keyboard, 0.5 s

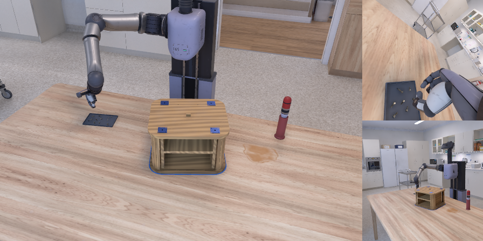R -419 837 1353, 3 100 -5, -53 5 85, 3, tips 14 28 91, 15 51 91, 6 36 62, -8 34 55. Base. Camera 912, 0 56 83, 100 -1 0

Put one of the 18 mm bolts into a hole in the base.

> f49 x1
